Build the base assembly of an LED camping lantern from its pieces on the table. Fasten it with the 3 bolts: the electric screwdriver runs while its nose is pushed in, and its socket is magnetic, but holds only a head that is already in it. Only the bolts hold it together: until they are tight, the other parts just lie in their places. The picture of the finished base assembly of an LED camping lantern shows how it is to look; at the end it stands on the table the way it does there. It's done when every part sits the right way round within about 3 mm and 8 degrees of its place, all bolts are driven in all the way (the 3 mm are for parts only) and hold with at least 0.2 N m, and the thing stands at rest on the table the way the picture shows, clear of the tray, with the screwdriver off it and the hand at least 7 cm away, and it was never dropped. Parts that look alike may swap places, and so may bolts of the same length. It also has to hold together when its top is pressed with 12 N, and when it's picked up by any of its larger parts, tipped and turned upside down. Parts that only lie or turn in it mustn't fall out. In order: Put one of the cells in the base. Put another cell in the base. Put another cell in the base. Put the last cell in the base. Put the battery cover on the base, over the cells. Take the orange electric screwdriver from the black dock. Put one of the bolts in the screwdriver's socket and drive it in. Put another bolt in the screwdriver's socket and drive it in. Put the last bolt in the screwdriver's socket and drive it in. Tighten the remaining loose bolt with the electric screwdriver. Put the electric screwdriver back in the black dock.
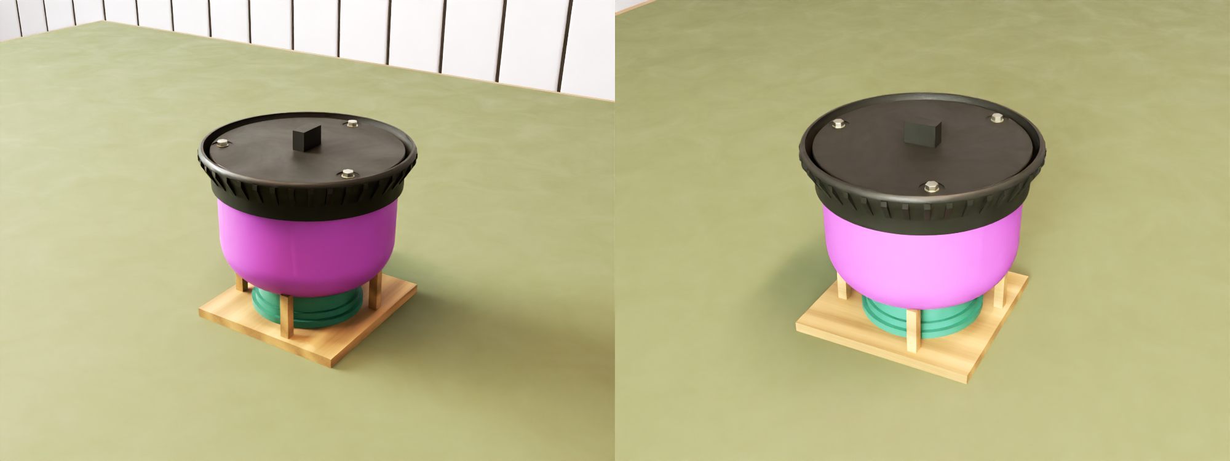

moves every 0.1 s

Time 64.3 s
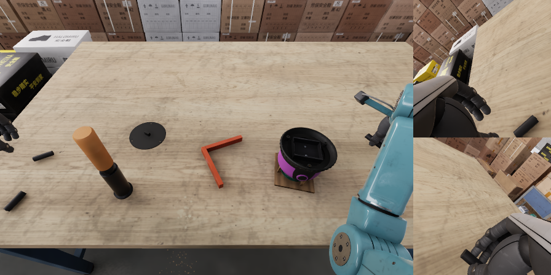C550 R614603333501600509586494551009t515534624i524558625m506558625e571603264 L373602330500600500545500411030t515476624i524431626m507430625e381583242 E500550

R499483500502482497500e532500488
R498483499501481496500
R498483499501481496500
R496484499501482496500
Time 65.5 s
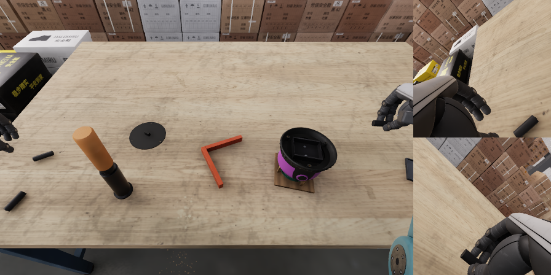C550 R607585331513598515523482596009t515534624i524558625m506558625e592599258 L373602331500600500545500411030t515476624i524431626m507430625e381583242 E500550

R486492496498482494500
R485493496498482494500
R484494496497482493500
R484496496497482493500e510494500
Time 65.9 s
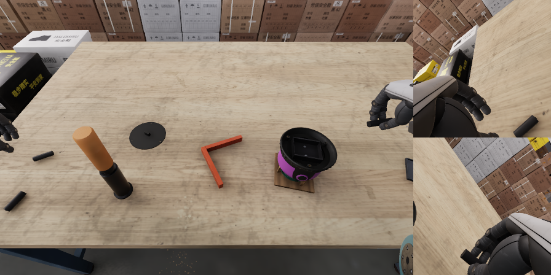C550 R599581329519597516492486599009t515534624i524558625m506558625e595597258 L373602331500600500545500411030t515476624i524431626m507430625e381583242 E500550

R484497496497483494500e519490496
R484498496496483494500e527486493
R483499496496483493500e529482492
R483499495496483494500e528480493
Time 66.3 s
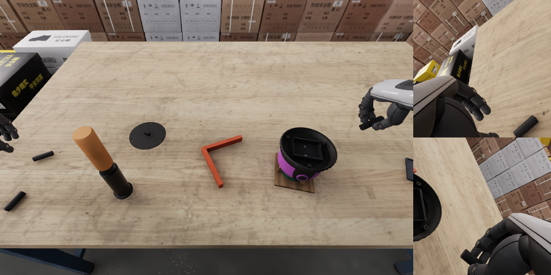C550 R593580327526595516467493594009t515534624i524558625m506558625e605591256 L373602330500600500545500411030t515476624i524431626m507430625e381583242 E500550

R483500495495483494500e526478495
R483500495494482494500e525475498
R482500496494482494500t501514496e522474500
R482501496494483495500e516477503
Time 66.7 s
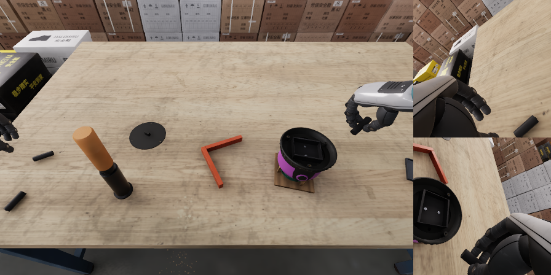C550 R586581325530594515447503584009t515534624i524558625m506558625e615581255 L373602331500600500545500411030t515476624i524431626m507430625e381583242 E500550

R482501496494483495500
R482501495494483495500e506484510
R482501495493483495500e505483512
R482501495492484495500e504481513
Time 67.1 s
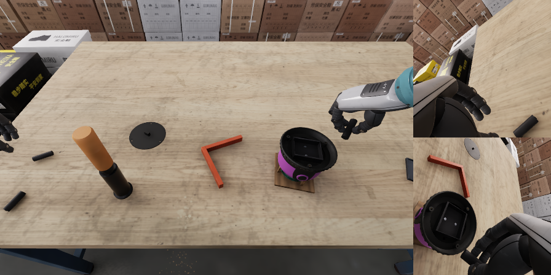C550 R578581323535593514426517565009t514534624i524557625m506558625e618574259 L373602330500600500545500411030t515476624i524431626m507430625e381583242 E500550

R482501496492484496500e500484515
R482502496492483496500e498485515
R481504496491483497500e495488516
R481505496490484497500e495488515
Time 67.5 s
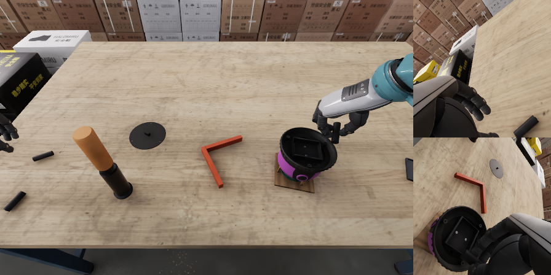C550 R570582321537592511415529543009t514534624i524557625m506558625e618568265 L373602330500600500545500411030t515476624i524431626m507430625e381583242 E500550

R483507496490485498500
R489511497493489499500
R494514498496493500500
R498509499498497500500t502514496
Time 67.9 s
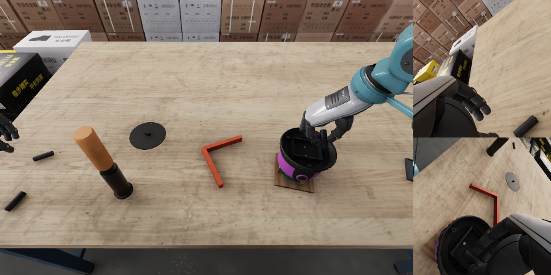C550 R566587320537592508410534527009t514534624i524557625m506558625e615567269 L373602331500600500545500411030t515476624i524431626m507430625e381583242 E500550

hold
hold
Rt502514495
hold
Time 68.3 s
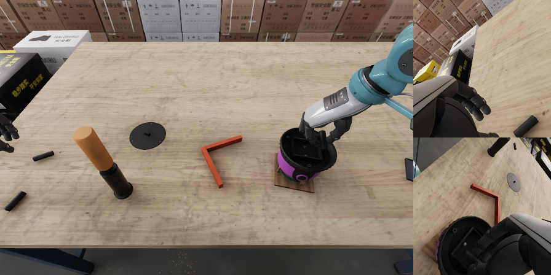C550 R566587320537592508410534527008t515534625i524557625m506558625e615567269 L373602331500600500545500411030t515476624i524431626m507430625e381583242 E500550

hold
hold
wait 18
Rt503514496
R500501500
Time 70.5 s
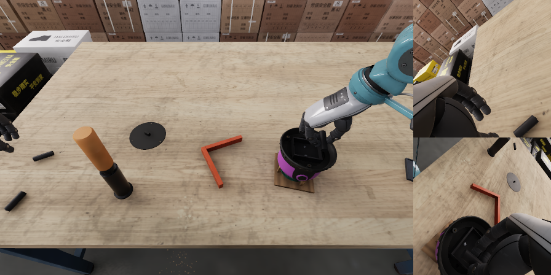C550 R566587320537592508410534527009t515534624i524557625m506558625e615567269 L373602331500600500545500411030t515476624i524431626m507430625e381583242 E500550

R499503500
R499504500
R499505501t502514495
R499506501
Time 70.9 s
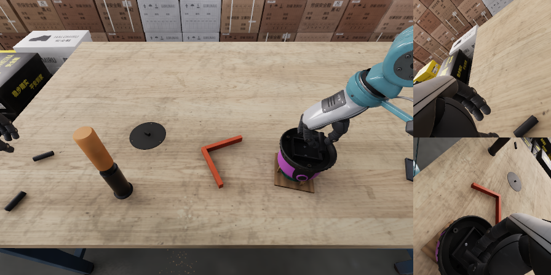C550 R565589320537592508410534527008t515534624i524557625m506558625e615568269 L373602331500600500545500411030t515476624i524431626m507430625e381583242 E500550

R499506501
R499506501
R500506500
R500506500
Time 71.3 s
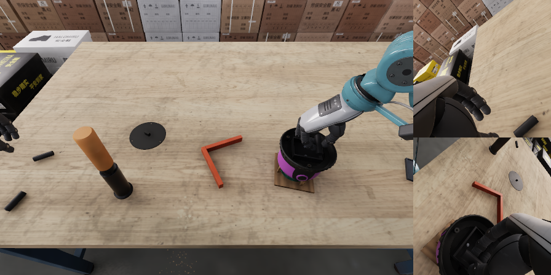C550 R565592321537592508410534527008t515534624i524557625m506558625e615569268 L373602331500600500545500411030t515476624i524431626m507430625e381583242 E500550

R500505499
R500505499
R500504499
R500503498
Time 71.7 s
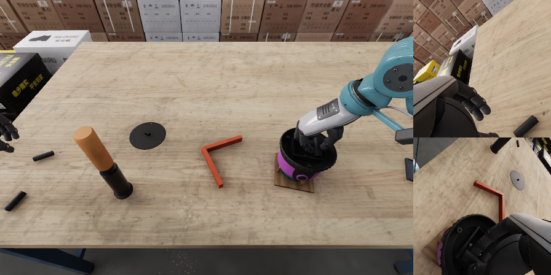C550 R565594320537593508410534527008t515534624i524557625m506558625e615570267 L373602331500600500545500411030t515476624i524431626m507430625e381583242 E500550

R500502498498500501500
R501502499495500501500
R501502501492500502500
R500502502490500503500
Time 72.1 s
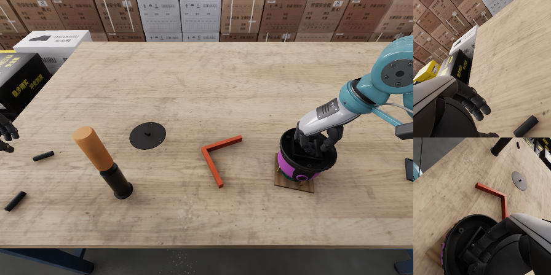C550 R565595320536593502409534525008t515534624i524557625m506558625e614570268 L373602331500600500545500411030t515476624i524431626m507430625e381583242 E500550

R500502501491500502500
R500502501495500501500
R500503500498500500500
R500504500499500500500
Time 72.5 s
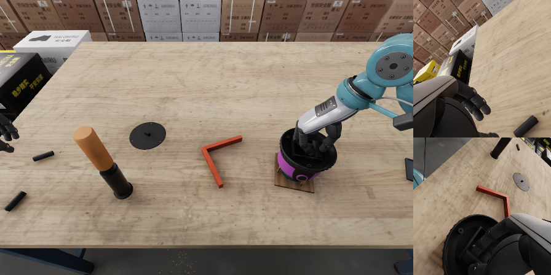C550 R565596320534594493409534522008t515535624i524557625m506558625e612570270 L373602331500600500545500411030t515476624i524431626m507430625e381583242 E500550

R500504500499500500500
R500500500500500500500
hold
hold
hold
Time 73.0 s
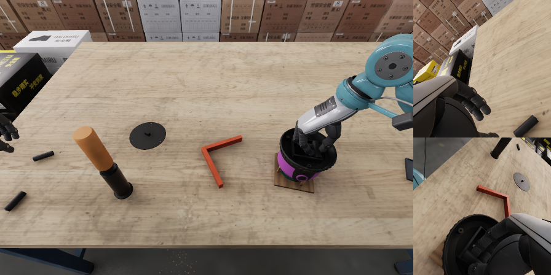C550 R564594320534594493409534522008t515535624i524557625m506558625e611569271 L372601330500600500545500411030t515476624i524431626m507430625e380582242 E500550

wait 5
Rt502513496
Rt501506498i499496499m500497499
Rt500499500i500501500m500501500
hold
Rt500499500i500502500m500502500
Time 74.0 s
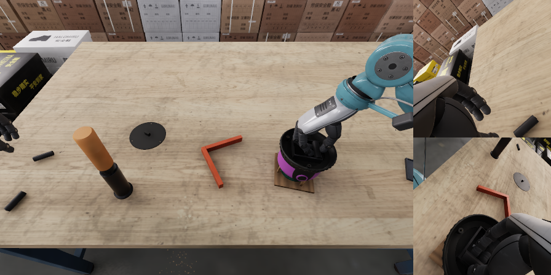C550 R565596320534594493409534522011t515533624i524559625m506559625e612570270 L373602331500600500545500411030t515476624i524431626m507430625e381583242 E500550

Rt500499500m500502500
Ri500501500
R500500500499500500500t500499500m500500499
Rm500499500
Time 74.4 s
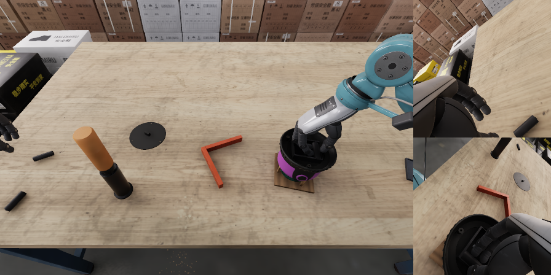C550 R564594320534594493409534522013t515532624i524560625m506561624e611569271 L372601331500600500545500411030t515476624i524431626m507430625e380582242 E500550

R500498500
R501495500t501500500m500501501e503494501
R501492500t501502500i500499500m500501500
R501492501t501506499i500497499m500499499e504490502
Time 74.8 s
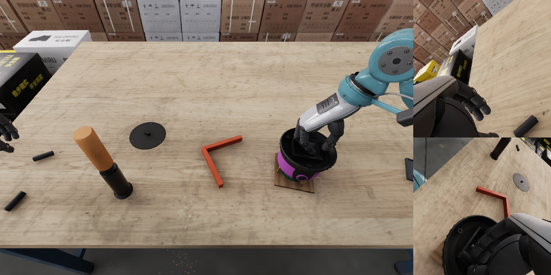C550 R566593320534594493409534522012t515533624i524559625m506561625e613568271 L373602331500600500545500411030t515476624i524431626m507430625e381583242 E500550

R500494500499499501500t501510497i499495498m500496498
R501498500t501511496i499494498m500495498
Rt501508497m500496499
hold
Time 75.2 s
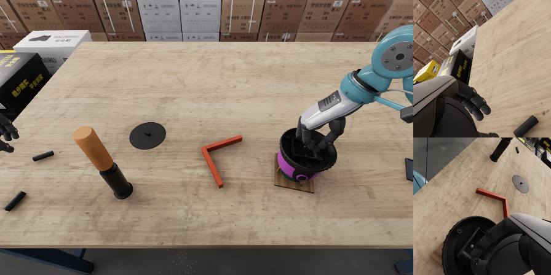C550 R566593320533594492408534521000t516543621i523554624m506556623e613567271 L373602331500600500545500411030t515476624i524431626m507430625e381583242 E500550

R500501500
Rt500503500i500498500m500499500
Rm500499500
Ri500497499
Rt500504499i499496499m500498500
hold
Rm500498500
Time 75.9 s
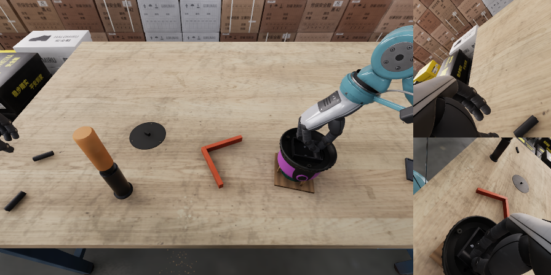C550 R566593320533594492408534521000t516544622i523553624m506553623e614567271 L373602331500600500545500411030t515476624i524431626m507430625e381583242 E500550

Rt501505499i499496499
Rm500498499
R500501500t501505498i500495498m500498499
Rt501506498m500497499
R500502500i499495498
hold
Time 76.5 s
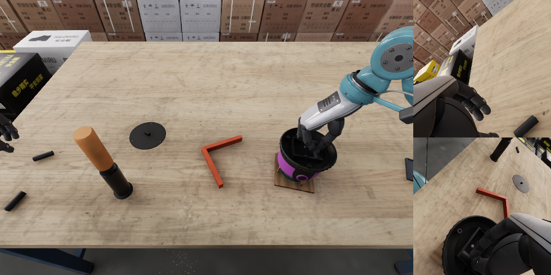C550 R566593320533594492408534521000t516545622i524553624m506553623e614567271 L373602331500600500545500411030t515476624i524431626m507430625e381583242 E500550

R500502500
hold
R500502500
hold
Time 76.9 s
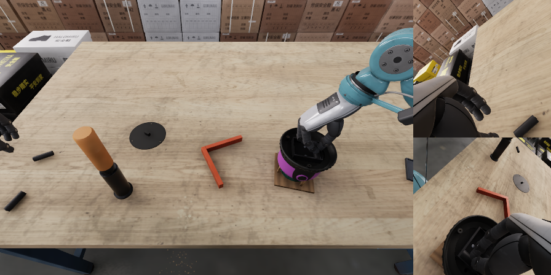C550 R566594320533594492408534521000t516545622i523553624m506552623e614567271 L373602331500600500545500411030t515476624i524431626m507430625e381583242 E500550

R500500500
hold
hold
hold
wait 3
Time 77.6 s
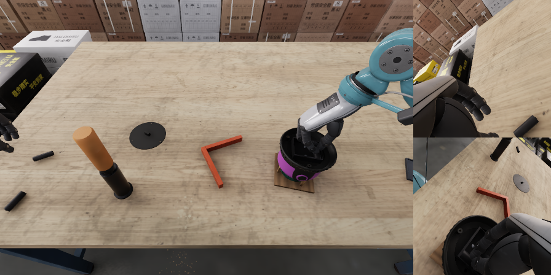C550 R566594320533594492408534521000t516545622i523553624m506552623e614567271 L373602331500600500545500411030t515476624i524431626m507430625e381583242 E500550

R501498501
R501496501
R500491500t500504498i499496499m500499499
R499486499t500499500i500499500m500501501e503487504
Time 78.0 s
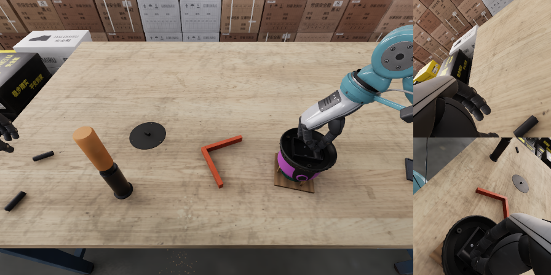C550 R566592320533594492408534521000t516545622i523553625m506553623e613567272 L373602331500600500545500411030t515476624i524431626m507430625e381583242 E500550

R499483500t499489502i501507501m500508502
R500482500t499488502i501509501m500509502e503484505
R500484500
R500487500t500489501i500509500m500509500
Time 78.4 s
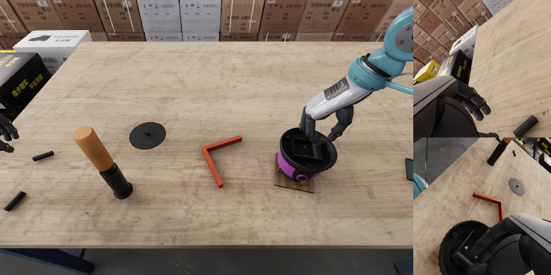C550 R566585320533594492408534521012t515534624i524561626m506561625e615560273 L373602330500600500545500411030t515476624i524431626m507430625e381583242 E500550

R500492500t500491500i500508500m500508500
hold
Rm500503500
hold
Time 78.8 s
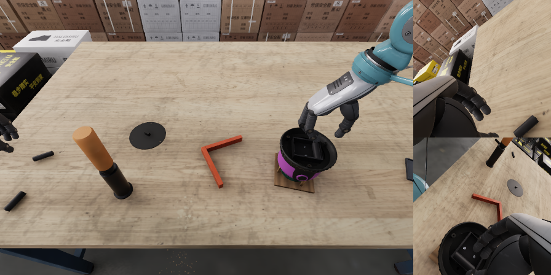C550 R566583320533594492408534521029t515525624i524569626m506569625e615560274 L373602330500600500545500411030t515476624i524431626m507430625e381583242 E500550

hold
hold
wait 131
R501497500500501500500e502495500 L500503499
R502489500500502501500e505487499 L500509497
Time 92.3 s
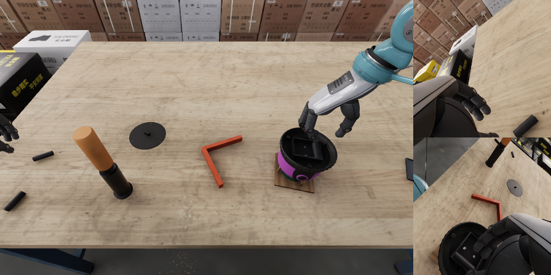C550 R566582320533594492408534521029t515525624i524569626m506569625e615559274 L373603330500600500545500411030t515476624i524431626m507430625e381583242 E500550

R504483500501505502500 L500516496
R506483500502510505500e511489491 L500521494
R508487500503515507500 L500523494
R509489500504517508500 L500518495500499500500
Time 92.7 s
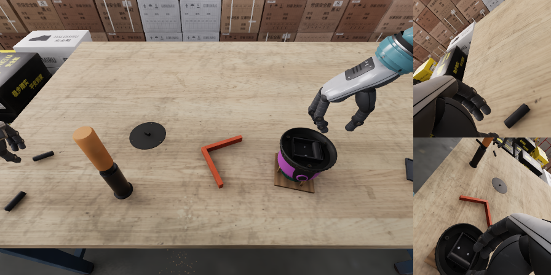C550 R568575320524597490411526537029t515525624i524569626m506569625e619554270 L373612328500600500545500411030t515476624i524431626m507430625e383587238 E500550

R509491500504517508500 L501511496
R510491500504516508500 L501505499
R510491500505516507500 L500502500
R511490500505517507500e513498478
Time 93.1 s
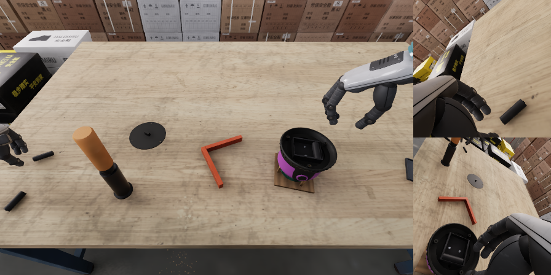C550 R572572320511599493421513559029t515525624i524569626m506569625e625553262 L373614327500600500546500411030t515476624i524431626m507430625e384588236 E500550

R511490499505517507500
R512491499506516507500
R513491499507516506500
R514490499507516506500
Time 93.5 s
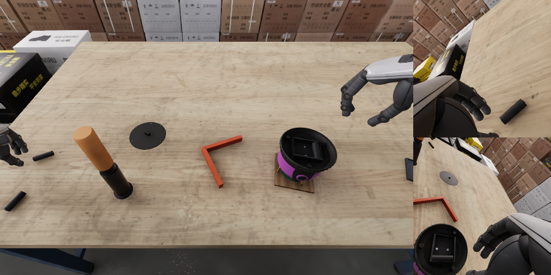C550 R577568320501600500437500577029t515525624i524569626m506569625e630550251 L373614327500600500546500411030t515476624i524431626m507430625e384588236 E500550

R515489499508516507500
R517488499509515507500
R517488498509513506500
R515489499508510505500
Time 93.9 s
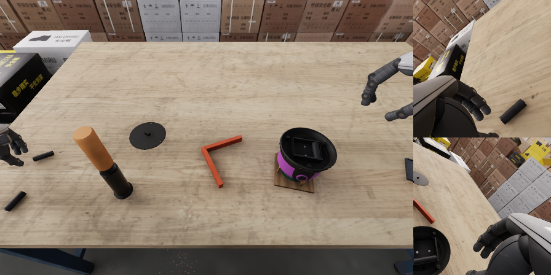C550 R582561320493599513454485588029t515525624i524569626m506569625e634539236 L372613327500600500546500411030t515476624i524431626m507430625e382587236 E500550

R512491499507507504500
hold
R502499500501501501500
hold
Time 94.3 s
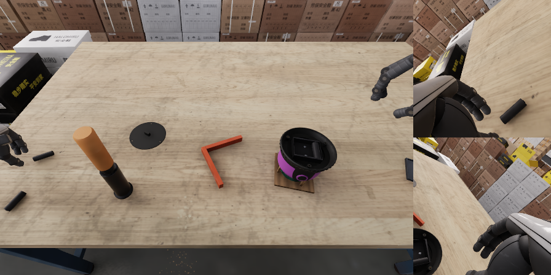C550 R584559320491598518459479589029t515525624i524569626m506569625e635532229 L372613327500600500546500411030t515476624i524431626m507430625e382587236 E500550

hold
hold
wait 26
L504501503
L511503508
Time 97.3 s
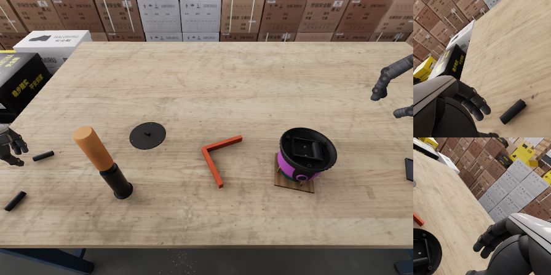C550 R586561320491598518459479589029t515525624i524569626m506569625e636533229 L374614328500600500546500411030t515476624i524431626m507430625e384588237 E500550

L516506512
L518507514500501500500
L515508512
L509510507
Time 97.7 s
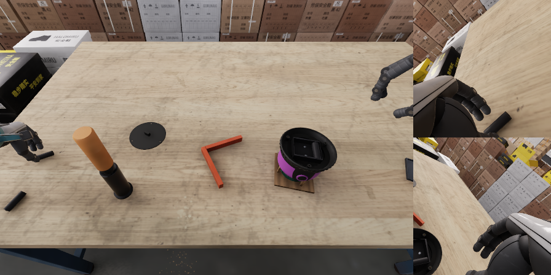C550 R586561320491598518459479589029t515525624i524569626m506569625e636533229 L381617333500600499545499411030t515476624i524431626m507430625e387590242 E500550

L504509503
hold
hold
hold
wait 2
